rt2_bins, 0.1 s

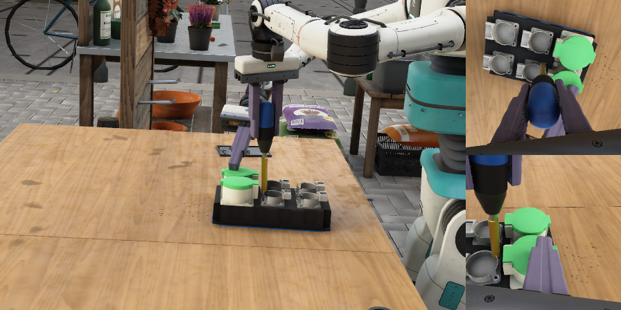R 513 128 866, 11 85 -52, 99 -12 1, 0. L 448 153 955, -3 -12 -99, 89 46 -8, 36. Base. Camera 337 1789 1363, 10 -96 -27, -99 -12 6

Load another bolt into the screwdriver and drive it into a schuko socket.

0 128 128 128 128 128 128 254 130 128 127 126 133 129 203 128 128 128
